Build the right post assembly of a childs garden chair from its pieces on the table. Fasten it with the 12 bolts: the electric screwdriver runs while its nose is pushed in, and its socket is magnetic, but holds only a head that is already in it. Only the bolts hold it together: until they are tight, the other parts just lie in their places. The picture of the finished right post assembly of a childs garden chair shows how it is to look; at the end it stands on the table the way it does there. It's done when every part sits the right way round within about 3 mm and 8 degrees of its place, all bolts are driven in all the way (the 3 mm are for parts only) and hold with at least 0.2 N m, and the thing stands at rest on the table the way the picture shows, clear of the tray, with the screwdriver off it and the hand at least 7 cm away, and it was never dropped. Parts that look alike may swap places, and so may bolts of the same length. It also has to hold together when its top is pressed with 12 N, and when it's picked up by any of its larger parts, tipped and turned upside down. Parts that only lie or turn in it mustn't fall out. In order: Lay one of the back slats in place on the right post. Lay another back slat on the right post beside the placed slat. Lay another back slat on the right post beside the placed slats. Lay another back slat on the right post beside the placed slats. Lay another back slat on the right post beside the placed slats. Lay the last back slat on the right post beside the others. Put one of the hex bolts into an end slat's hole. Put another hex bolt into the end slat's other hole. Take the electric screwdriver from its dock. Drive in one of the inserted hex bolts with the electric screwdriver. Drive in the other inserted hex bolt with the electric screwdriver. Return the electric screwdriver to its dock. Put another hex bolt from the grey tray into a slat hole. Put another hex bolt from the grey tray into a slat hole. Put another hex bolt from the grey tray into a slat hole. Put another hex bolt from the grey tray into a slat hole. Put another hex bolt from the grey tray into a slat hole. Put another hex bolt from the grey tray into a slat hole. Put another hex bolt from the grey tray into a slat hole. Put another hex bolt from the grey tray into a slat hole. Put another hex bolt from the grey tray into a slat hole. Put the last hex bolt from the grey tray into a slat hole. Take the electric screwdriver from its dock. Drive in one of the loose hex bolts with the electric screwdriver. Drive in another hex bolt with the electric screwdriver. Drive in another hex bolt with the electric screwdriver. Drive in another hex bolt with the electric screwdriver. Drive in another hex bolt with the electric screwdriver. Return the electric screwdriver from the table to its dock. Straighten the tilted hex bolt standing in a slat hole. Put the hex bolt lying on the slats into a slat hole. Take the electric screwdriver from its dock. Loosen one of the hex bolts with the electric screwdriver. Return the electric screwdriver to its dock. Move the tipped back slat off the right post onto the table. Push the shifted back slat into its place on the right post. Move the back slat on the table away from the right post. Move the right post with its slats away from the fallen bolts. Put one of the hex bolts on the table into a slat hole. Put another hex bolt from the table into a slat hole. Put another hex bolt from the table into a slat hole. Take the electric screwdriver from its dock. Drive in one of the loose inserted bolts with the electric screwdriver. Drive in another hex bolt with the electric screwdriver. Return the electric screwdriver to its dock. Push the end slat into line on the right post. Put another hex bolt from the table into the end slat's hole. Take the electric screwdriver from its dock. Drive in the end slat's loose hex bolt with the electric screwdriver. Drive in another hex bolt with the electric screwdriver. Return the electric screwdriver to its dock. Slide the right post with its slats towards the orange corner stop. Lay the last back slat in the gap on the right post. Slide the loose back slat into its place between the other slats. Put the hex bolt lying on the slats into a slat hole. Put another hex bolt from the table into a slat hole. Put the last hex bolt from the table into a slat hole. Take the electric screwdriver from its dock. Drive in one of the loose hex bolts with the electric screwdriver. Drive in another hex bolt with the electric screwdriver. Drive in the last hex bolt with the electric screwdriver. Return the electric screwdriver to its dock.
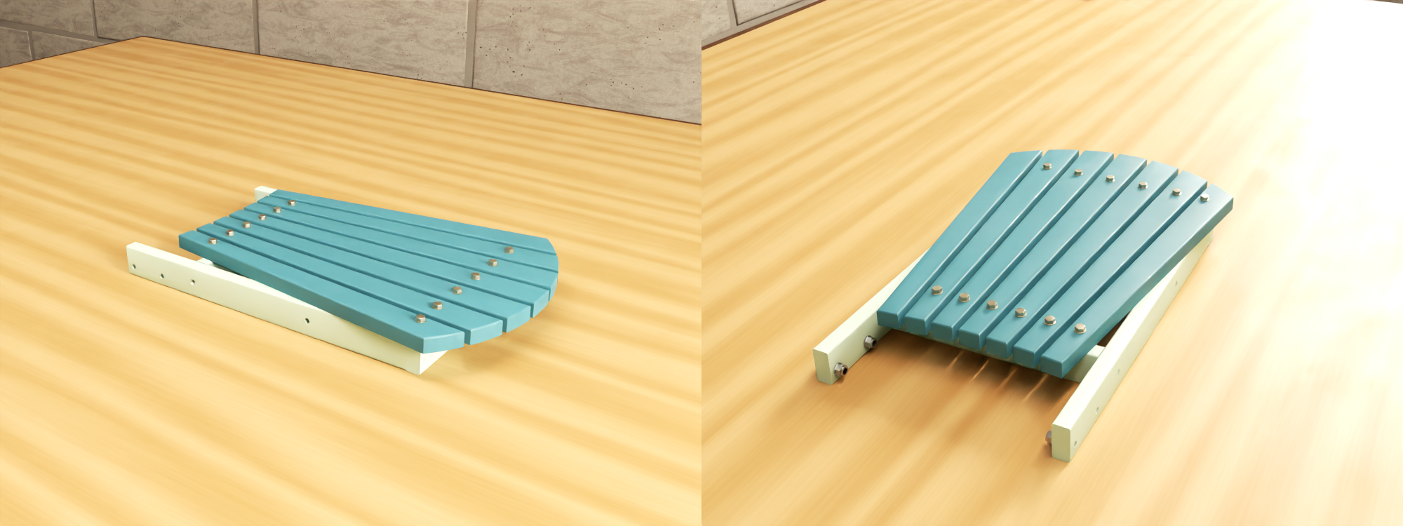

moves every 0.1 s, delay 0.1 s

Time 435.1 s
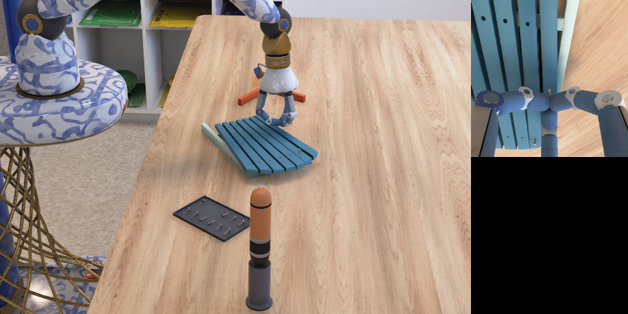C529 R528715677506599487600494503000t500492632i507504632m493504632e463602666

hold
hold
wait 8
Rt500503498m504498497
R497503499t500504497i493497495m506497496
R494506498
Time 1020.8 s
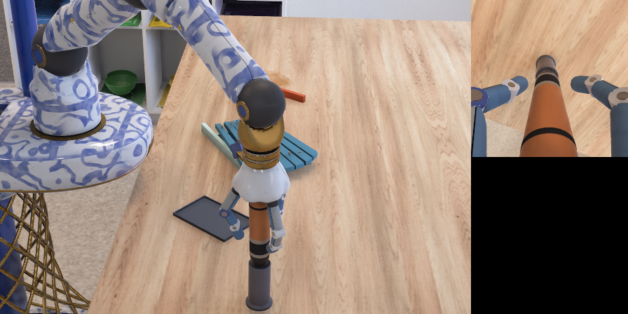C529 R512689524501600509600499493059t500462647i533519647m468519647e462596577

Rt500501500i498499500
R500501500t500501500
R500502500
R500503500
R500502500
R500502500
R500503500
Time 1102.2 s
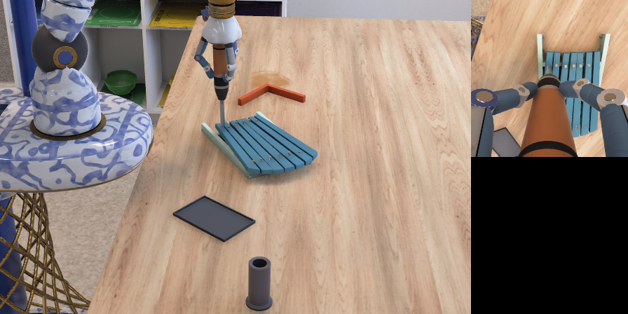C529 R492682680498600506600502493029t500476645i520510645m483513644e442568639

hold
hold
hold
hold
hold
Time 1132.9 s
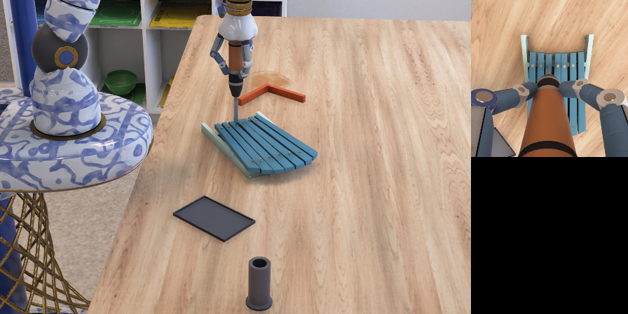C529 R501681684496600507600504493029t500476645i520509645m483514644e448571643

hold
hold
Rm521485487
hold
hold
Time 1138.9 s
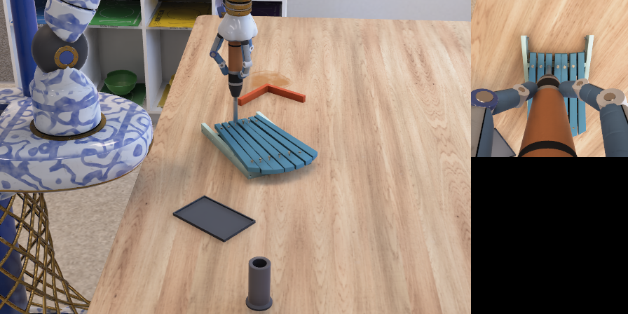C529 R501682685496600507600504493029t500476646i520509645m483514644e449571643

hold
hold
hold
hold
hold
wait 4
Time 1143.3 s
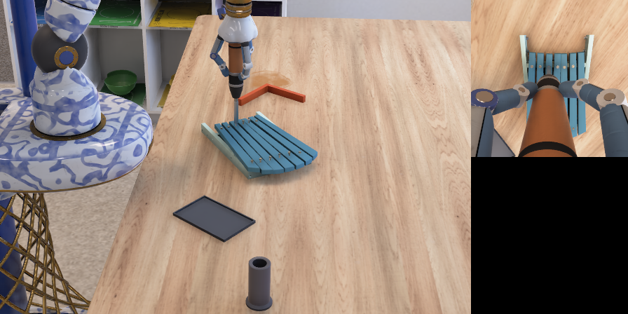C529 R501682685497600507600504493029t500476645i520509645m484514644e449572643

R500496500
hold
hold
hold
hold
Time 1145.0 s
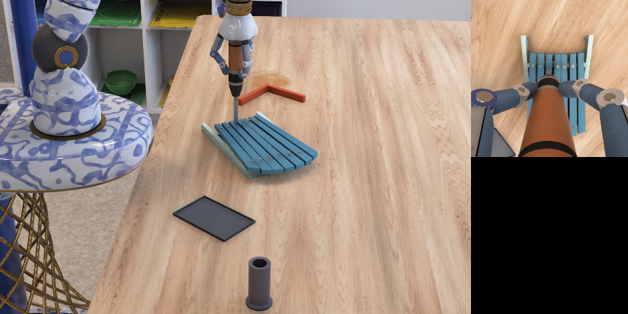C529 R501682685496600507600504493029t500476645i520509645m484514644e449571643

hold
hold
hold
hold
hold
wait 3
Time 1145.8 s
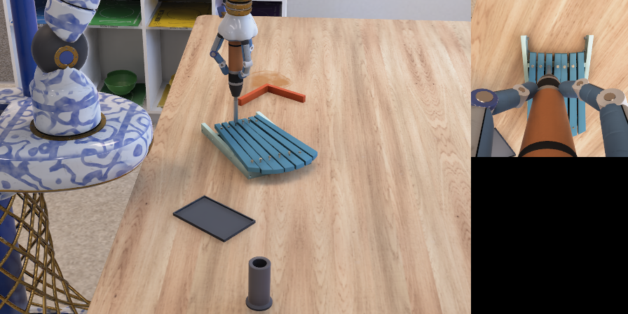C529 R501682685496600507600504493029t500476645i520509645m484514644e449571643

hold
hold
hold
hold
hold
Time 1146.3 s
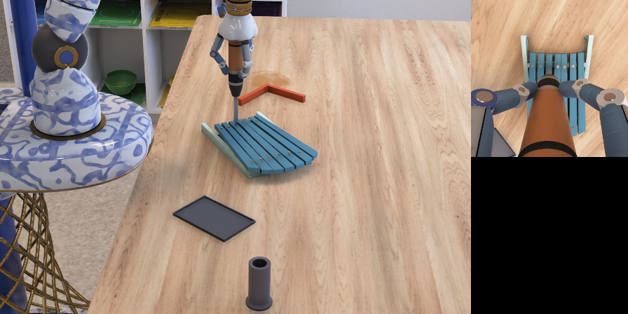C529 R501682685496600507600504493029t500476645i520509645m484514644e449571643

hold
hold
hold
hold
hold
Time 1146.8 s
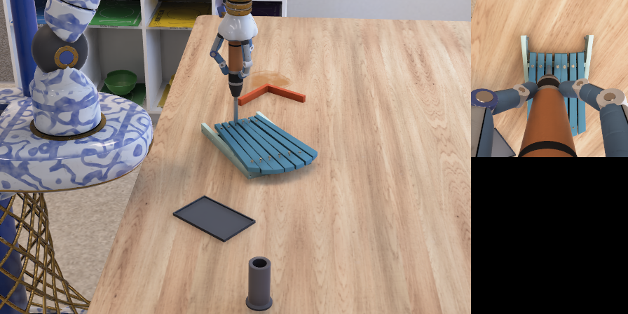C529 R501682685496600507600504493029t500476645i520509645m484514644e449571643

hold
Ri476486485
hold
hold
Ri476487485
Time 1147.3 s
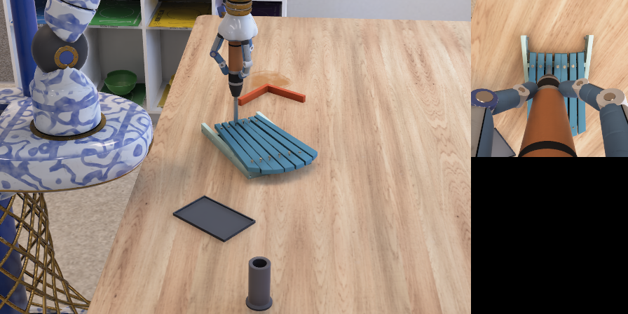C529 R501682685496600507600504493029t500476645i520509645m484514644e449571643

hold
hold
hold
hold
R499499499t500519491
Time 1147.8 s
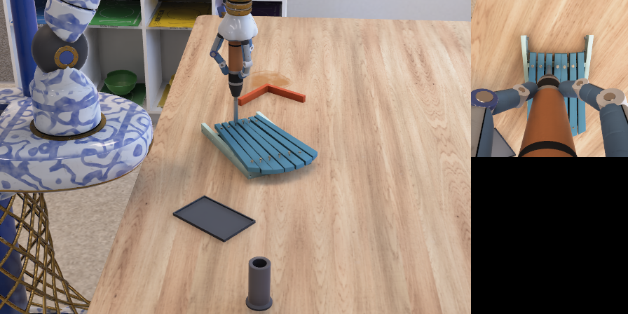C529 R501682685496600507600504493029t500476645i520509645m484514644e449571643

hold
hold
hold
hold
Rm521484486
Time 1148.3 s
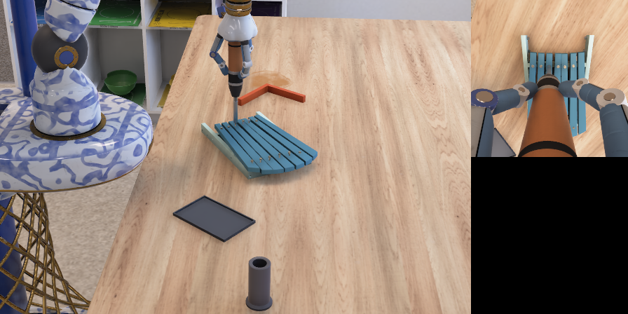C529 R501682684496600507600504493029t500476645i520509645m484514644e448571643

hold
hold
hold
hold
hold
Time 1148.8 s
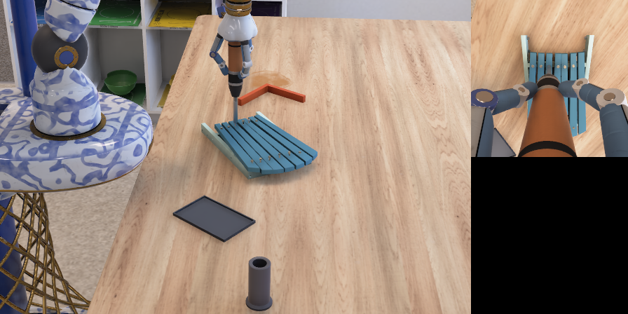C529 R501682684496600507600504493029t500476645i520509645m484514644e448571643

hold
hold
hold
hold
hold
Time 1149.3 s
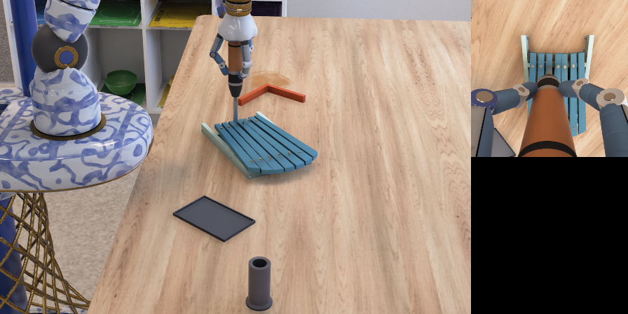C529 R501682684496600507600504493029t500476645i520509645m484514644e448571643

hold
hold
hold
hold
hold
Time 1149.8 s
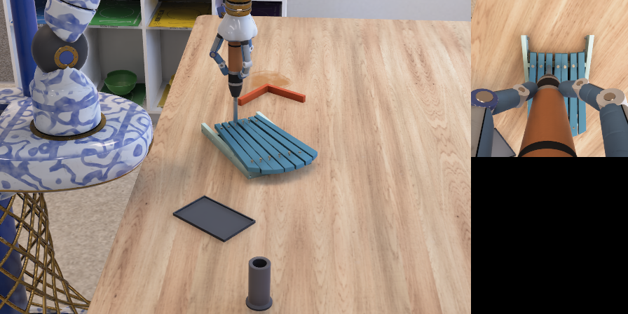C529 R501682684496600507600504493029t500476645i520509645m484514644e448571643

hold
hold
hold
hold
hold
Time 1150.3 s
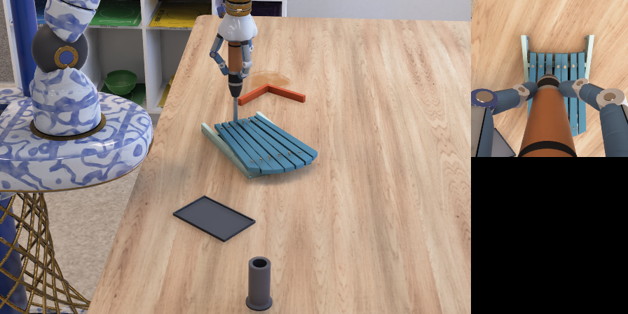C529 R501682684496600507600504493029t500476645i520509645m484514644e448571643

hold
hold
hold
hold
hold
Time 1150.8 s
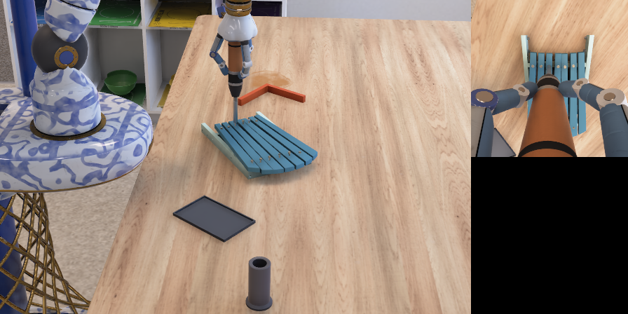C529 R501682684496600507600504493029t500476645i520509645m484514644e448571643

hold
hold
hold
hold
R500498499
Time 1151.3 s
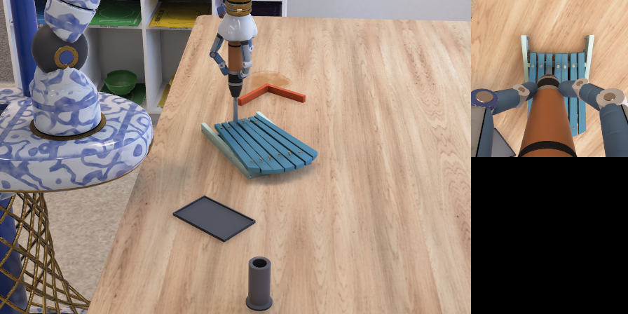C529 R501682684496600507600504493029t500476645i520509645m484514644e448571643

hold
hold
R500499499
hold
R500499499
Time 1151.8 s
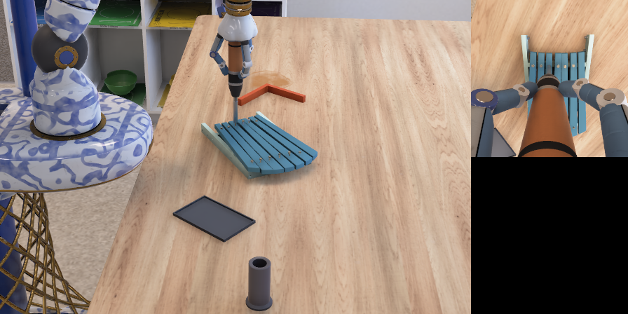C529 R501682684496600507600504493029t500476646i520509645m484514644e448571643

hold
hold
hold
hold
hold
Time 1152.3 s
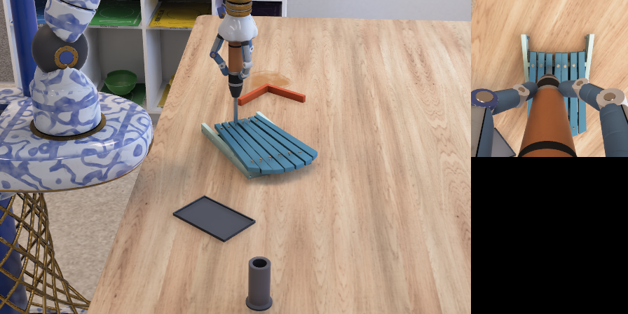C529 R501682684496600507600504493029t500476646i520509645m484514644e449571643

hold
hold
R500500499
R500503499
R500505500
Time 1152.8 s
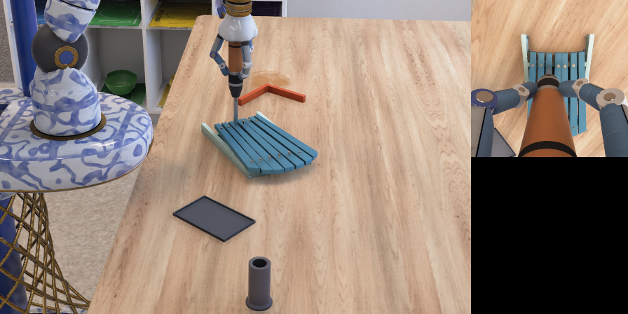C529 R501682684496600507600504493029t500476646i520509645m484514644e449571643

R500507500
R500506500
hold
R499505499
hold
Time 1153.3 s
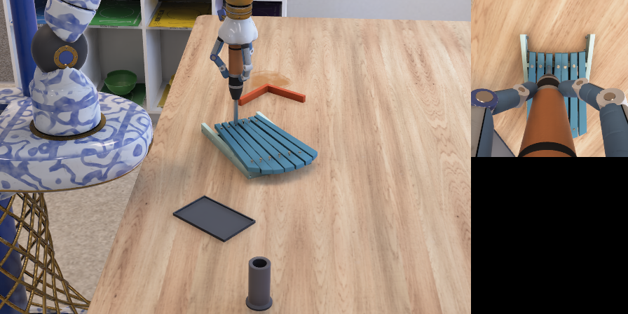C529 R501683684496600507600504493029t500476646i520508645m484514644e449572643

R500506500i475488485
Rm520483486
hold
R499507500
hold
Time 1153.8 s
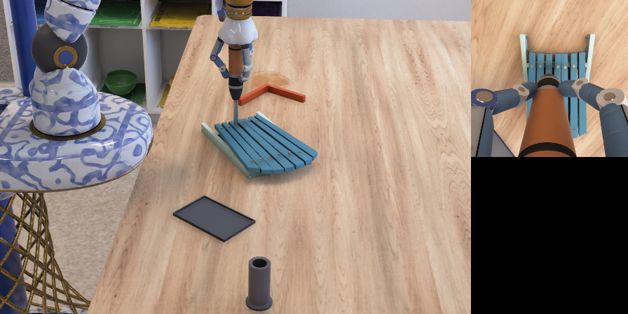C529 R501684684497600507600504493029t500476646i520508645m484514643e450572643

hold
hold
hold
hold
hold
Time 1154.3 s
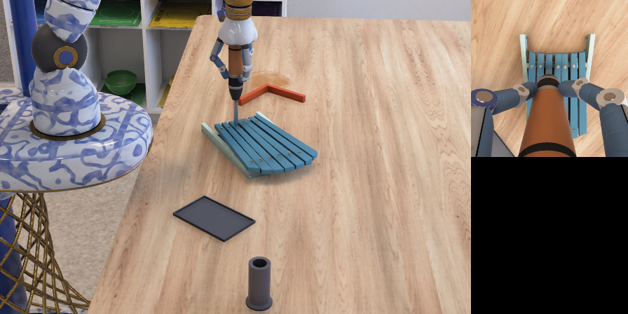C529 R501684684497600507600504493029t500476645i520508645m484514643e450572643

R500506499
R500508499
R500511500
R499512500t500521490m519484488
R499513500i475489486
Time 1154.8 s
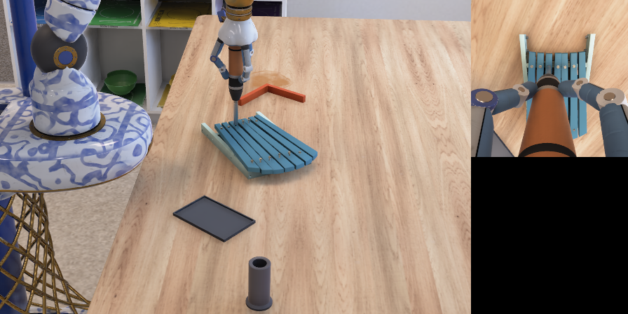C529 R501684684497600507600504493029t500476645i520508644m484514643e450572644

hold
hold
R500514500
hold
hold
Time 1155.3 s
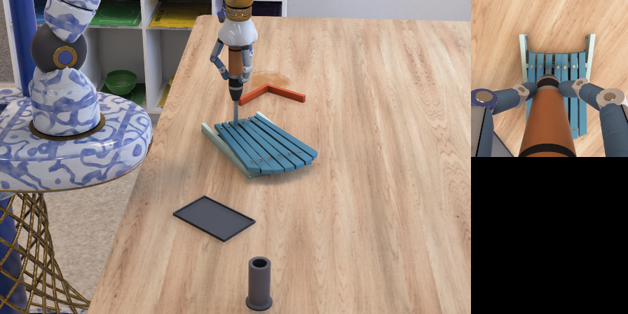C529 R501684684497600507600504493029t500476645i520508644m484514643e450572644

hold
R499514499
hold
hold
hold
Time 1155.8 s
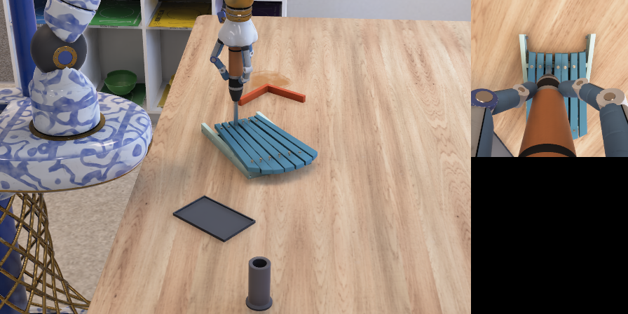C529 R501685684497600507600504493029t500476645i520508644m484514643e450572644

hold
hold
R499514500
hold
hold
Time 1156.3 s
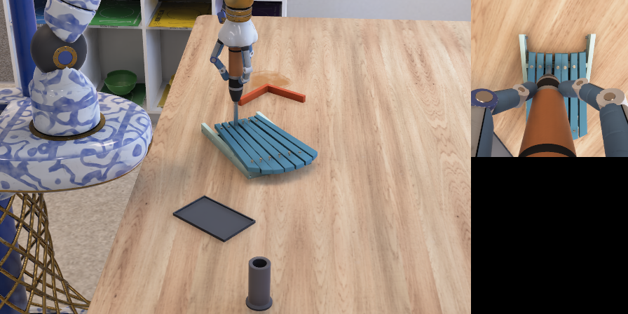C529 R501685684497600507600504493029t500476645i520508644m484514643e450572644

hold
R500514500499500501500
hold
R499514499
R499514499
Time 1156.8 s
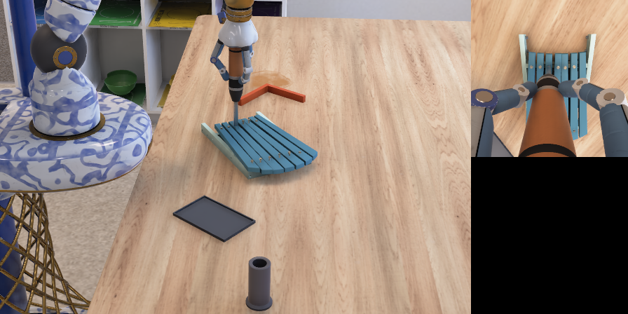C529 R501685684497600507600504493029t500476645i520508644m484514643e451573644

hold
hold
hold
hold
hold
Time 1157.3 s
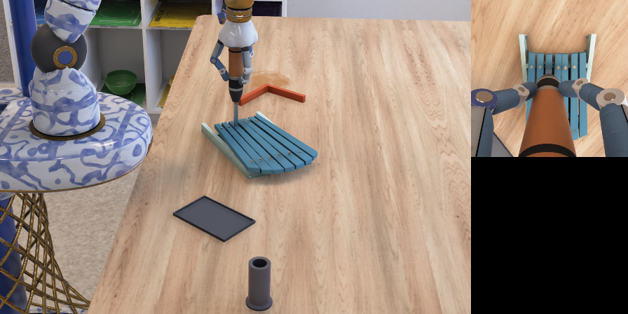C529 R501685684496600507600504493029t500476645i521507644m486515643e451573644

hold
hold
hold
hold
hold
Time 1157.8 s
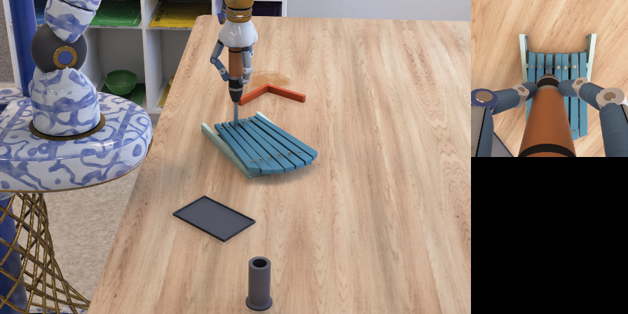C529 R501685684497600507600504493029t500476645i521508644m485514643e451573644

hold
hold
hold
hold
hold
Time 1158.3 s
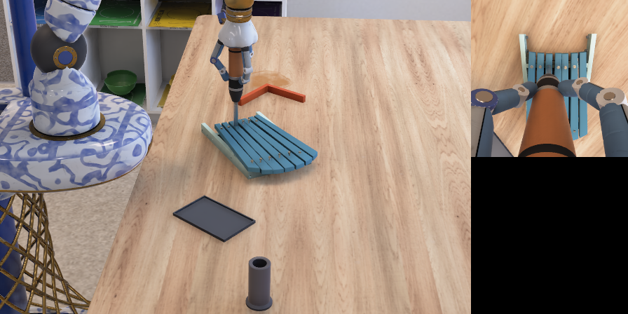C529 R501685684497600507600504493029t500476645i521508644m485514643e451573644

hold
hold
hold
hold
hold
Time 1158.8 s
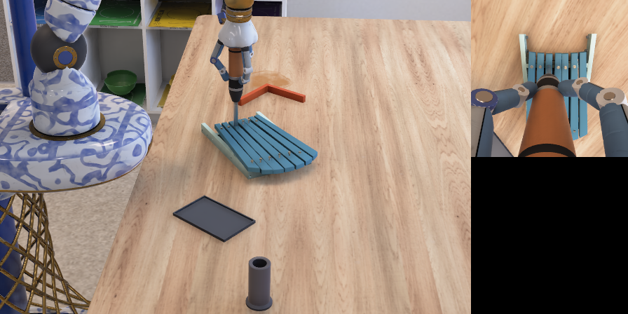C529 R501685684497600507600504493029t500476645i521508644m485514643e451573644

hold
hold
hold
hold
hold
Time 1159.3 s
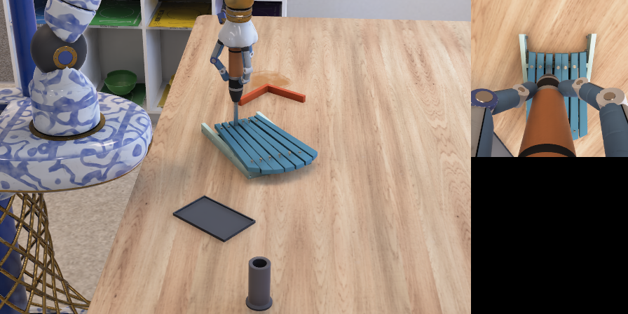C529 R501685684497600507600504493029t500476645i521508644m485514643e451573644

hold
hold
hold
hold
hold
